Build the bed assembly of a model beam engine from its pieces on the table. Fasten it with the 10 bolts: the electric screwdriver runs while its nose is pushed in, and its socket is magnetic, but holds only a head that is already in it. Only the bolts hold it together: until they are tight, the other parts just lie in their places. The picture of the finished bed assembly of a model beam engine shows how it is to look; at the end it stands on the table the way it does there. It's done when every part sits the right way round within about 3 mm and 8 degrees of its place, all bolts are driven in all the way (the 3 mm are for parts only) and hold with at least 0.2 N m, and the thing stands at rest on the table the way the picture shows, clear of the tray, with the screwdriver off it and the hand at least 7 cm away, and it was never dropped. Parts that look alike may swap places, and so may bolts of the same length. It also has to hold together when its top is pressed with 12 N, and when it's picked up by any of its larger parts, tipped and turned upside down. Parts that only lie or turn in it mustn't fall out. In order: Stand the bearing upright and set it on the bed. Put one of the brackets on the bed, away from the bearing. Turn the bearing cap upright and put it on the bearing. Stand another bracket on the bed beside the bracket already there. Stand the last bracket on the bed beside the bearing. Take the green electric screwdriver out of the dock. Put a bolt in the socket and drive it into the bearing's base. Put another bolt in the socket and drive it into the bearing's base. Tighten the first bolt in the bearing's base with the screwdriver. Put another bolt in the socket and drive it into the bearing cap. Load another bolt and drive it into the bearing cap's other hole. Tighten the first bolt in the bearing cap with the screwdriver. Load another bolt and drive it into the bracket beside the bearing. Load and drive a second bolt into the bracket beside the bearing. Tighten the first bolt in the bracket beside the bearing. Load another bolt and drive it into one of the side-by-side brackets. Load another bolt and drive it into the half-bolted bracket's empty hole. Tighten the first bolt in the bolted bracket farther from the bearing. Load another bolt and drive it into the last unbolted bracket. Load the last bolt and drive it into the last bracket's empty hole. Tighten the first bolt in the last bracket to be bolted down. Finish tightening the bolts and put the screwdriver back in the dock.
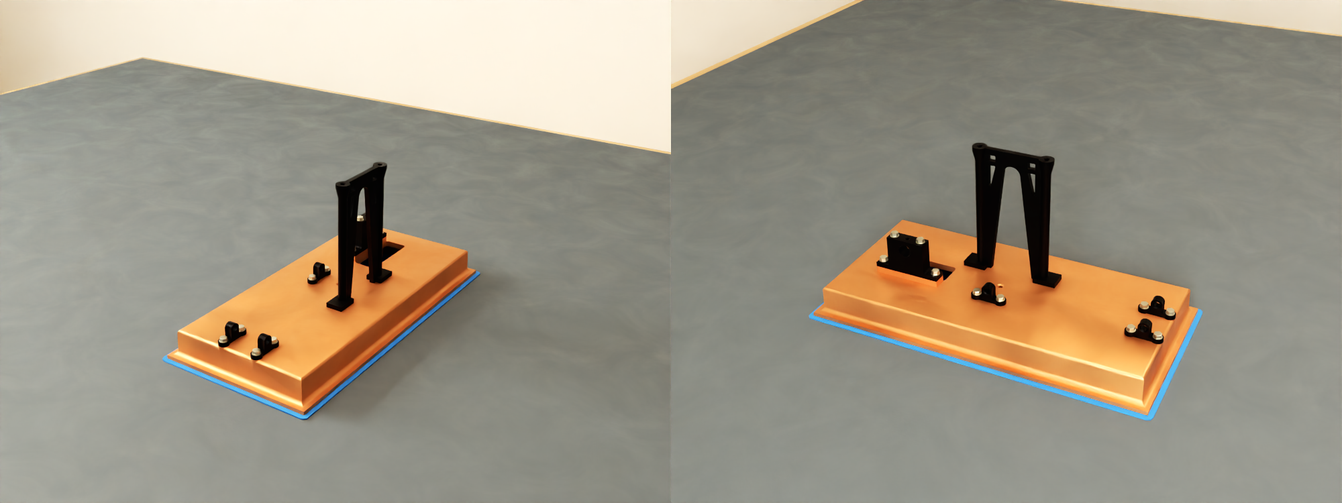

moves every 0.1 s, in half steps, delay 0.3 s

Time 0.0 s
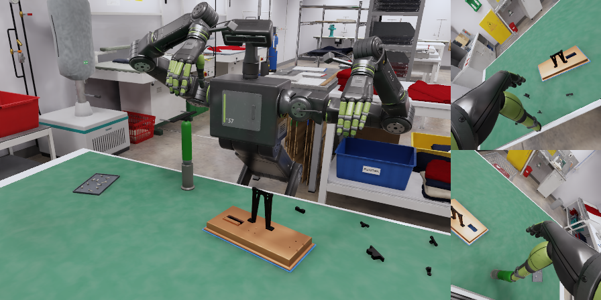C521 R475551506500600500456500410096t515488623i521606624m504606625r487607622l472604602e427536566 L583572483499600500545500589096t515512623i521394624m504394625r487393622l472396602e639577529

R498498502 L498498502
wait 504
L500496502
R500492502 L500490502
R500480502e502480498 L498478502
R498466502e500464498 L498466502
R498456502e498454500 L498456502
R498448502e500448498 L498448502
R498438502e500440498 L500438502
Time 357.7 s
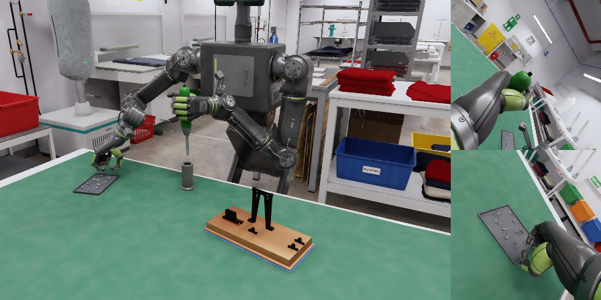C521 R395635541500600500403500477006t518532606i518563608m506543574r490540566l479539560e401592622 L452565524400494495495511599000t535438604i520464571m506464571r491468568l479469567e554623555

hold
Li500491486r500490479
Ll501490478
hold
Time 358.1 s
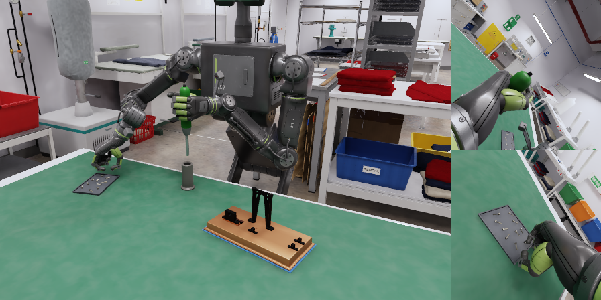C521 R395635541500600500403500477006t518532606i518563608m506543574r490540566l479539560e401592622 L452565524400494495495512599000t535438604i520465571m505465571r491469568l480470566e554623555

hold
hold
hold
Lr499489479l501490478
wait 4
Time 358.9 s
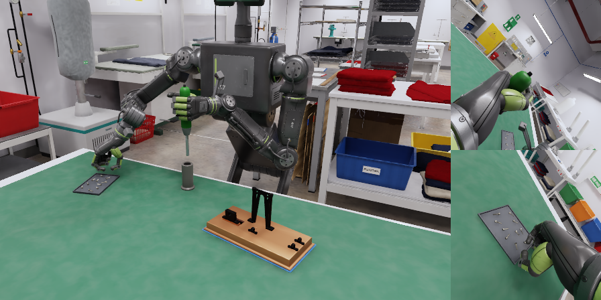C521 R395635541500600500403500477006t518532606i518563608m506543574r490540566l479539560e401592622 L452565524400494495495512599000t535438604i520465570m505465571r491469567l480471566e554623555

Ll500490478
hold
hold
Li500491487l500491479
hold
Lr499489480
hold
hold
hold
Lm499491483
hold
Ll500491479
hold
hold
hold
hold
hold
hold
hold
hold
hold
hold
hold
Lm500491484
Lr500489480
Li501490488
hold
hold
hold
hold
Lr499489480
hold
Li500491488m499491484
hold
hold
hold
hold
hold
Ll500490479
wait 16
R501502496500504500500
R502508490500508502500 Li500491487
R502514488500510502500
R501518486500512500500
R502516488500508500500
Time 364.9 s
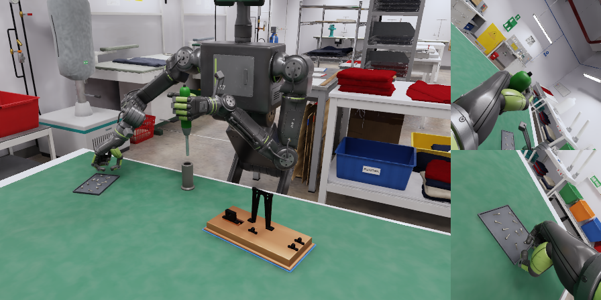C521 R394635541500600500402500478006t518532606i518563608m506543574r490540566l479539560e402593621 L452565524400494495495512599000t535438604i520465570m506465571r491469567l478471566e554623555

R503514494
R500510500 Lm499490484
R502508502
hold
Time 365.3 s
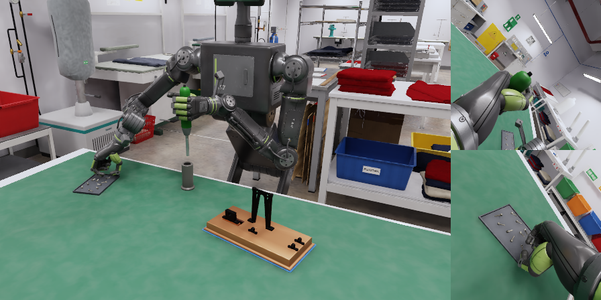C521 R394640538500600500401500486006t518532606i518563608m506543574r490540566l479539560e405597617 L452565524400494495495511599000t535438604i520465570m506465571r491469567l478471566e554623555

hold
Rt500501500i500499500 Ll501490479
Rt499505500i500495500
hold
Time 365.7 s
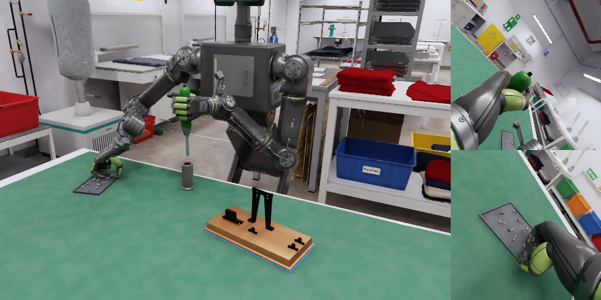C521 R394642538500600500401500486006t518532606i518563608m506543574r490540566l479539560e405597617 L452565524400494495495512599000t535438604i520465570m505465571r491469567l478471566e554623555

R502498500t500504500i501495500
Ri500495500
Ri500495500
Rt500496500i500495500 Li500490488l500491479
Rt500498500i500499500
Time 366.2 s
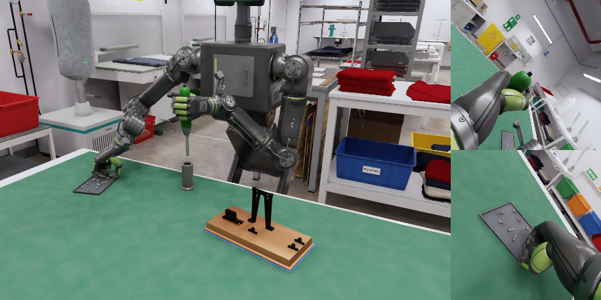C521 R394642538500600500401500486000t517536606i518558608m506543574r490540566l479539560e405597617 L452565524400494495495512599000t535438604i520465570m505465571r491469567l479471566e554623555

Rt500501499i500498499m500500499r500500499l500500499
Rm500500497r500500497l500500498 Lr500489480
Rl501500497 L502498500500500500500
Rm500500497r500500497
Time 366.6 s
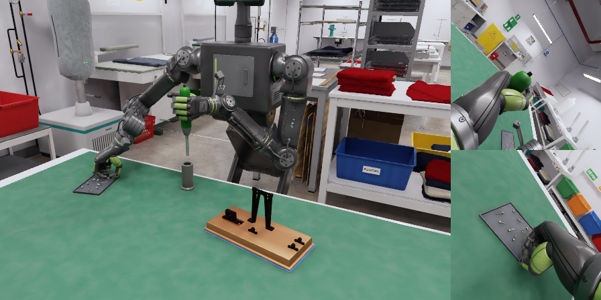C521 R394642538500600500401500486000t518535606i519554608m506543574r490540566l479539560e405597617 L452565524400494495495512599000t535438604i519465570m505465571r491469567l479471566e554623555

Rt500501500i500499500r500501498l500501498
Rm500500498
Rt500501500
hold
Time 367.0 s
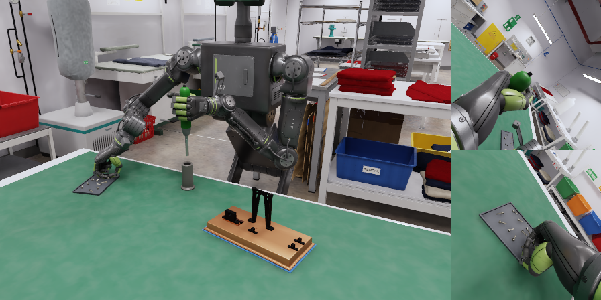C521 R394642538500600500401500486000t518537605i519552607m506543571r490540563l479539557e405597617 L452565524400493495494512599000t535438604i519465570m505465571r491469567l479471566e554623555

Rt500499500i500502500m500500501r500500501l501499501 Lr499489480
Rt500497500i499506500m500500502r500500502l501499503
Rt500496501i499508501m500499504r500499503
Rr500499503l500500502
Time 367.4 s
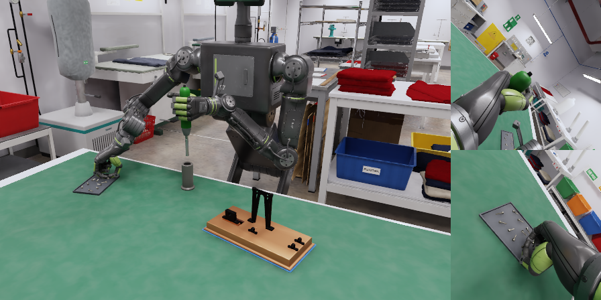C521 R394642538500600500401500486000t518537606i519552607m506543569r490541562l478540556e405597617 L452565524400493495494511599000t535438604i519465570m505465571r491469567l479471566e554623555

Rm500500502r500500502l500500501
R502494500m500501501l500500501
R502486500i500501500
R502478502
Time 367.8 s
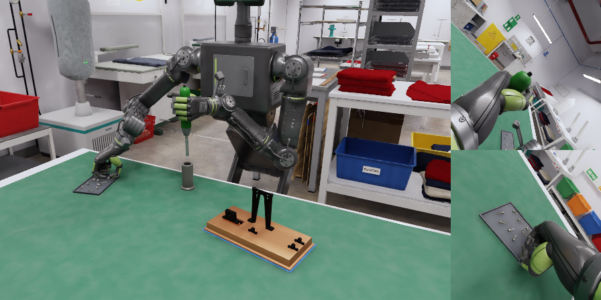C521 R394642538500600500401500486002t518534606i518559608m507542573r490540565l479539559e405597617 L452565524400493495494511599000t535438604i519465571m505465571r491469567l479471566e554623555

R501474506
R500474510
R498478512 Li501491487
R498486512
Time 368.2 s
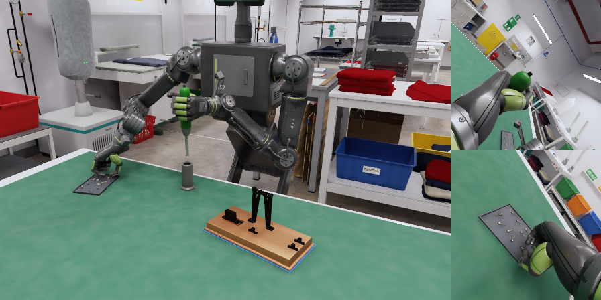C521 R394639538500600499401500485003t518533607i518560608m507543574r490540566l479539560e404597617 L452565524400493495494511599000t535438604i519465571m505465571r491469567l479471566e554623555

R501492506
hold
hold
hold
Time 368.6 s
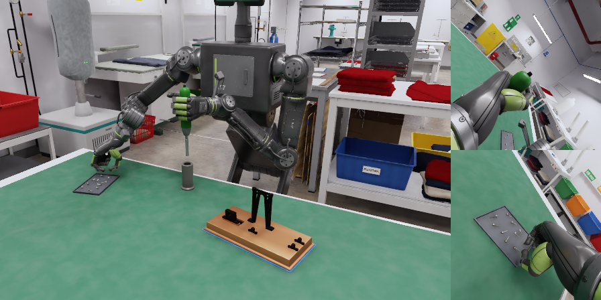C521 R394635541500600500401500485003t518533607i518560608m507543574r490540566l479539560e403595619 L452565524400493495495512599000t535438604i520465570m505465571r491469567l479471566e554623555

hold
hold
hold
hold
hold
hold
hold
Li500490488
hold
hold
hold
hold
hold
hold
Ll500491479
Lr500489480
Lm500491484
hold
hold
hold
hold
hold
Lr499489480
hold
hold
hold
hold
Lm499491484
hold
hold
Li500491487
hold
Ll500490479
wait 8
R502500498
R505506495500498500500
R508512491500494500500
R508518489500494500500 Li501490488
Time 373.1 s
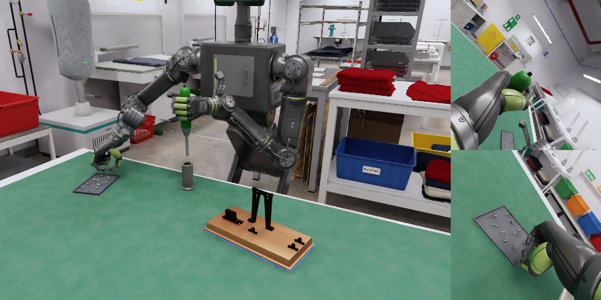C521 R394635541500600500401500486003t518533607i518560608m507543574r490540566l479539560e403595619 L452565524400493495494511599000t535438604i520465570m505465571r491469567l478471566e554623555

R508520491500494500500
R505518495 Ll501490479
R502510498
R502504500
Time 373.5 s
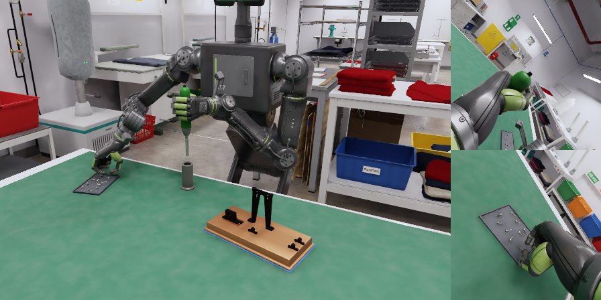C521 R395639538500600500402500481003t518533607i518560608m507543574r490540566l479539560e404596618 L452565524400493495494511599000t535438604i520465570m505465571r491469567l478471566e554623555

hold
hold
hold
Ll500491479
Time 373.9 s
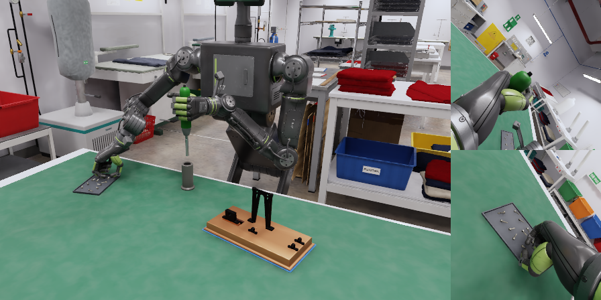C521 R395641538500600500402500481003t518533607i518560608m507543574r490540566l479539560e404597619 L452565524400493495494511599000t535438604i520465570m505465571r491469567l479471566e554623555

R502500500
R502502500
R502502500
R502502500t500505500i501495500
Ri500495500
Ri500495500 Li500491488
Ri500495500
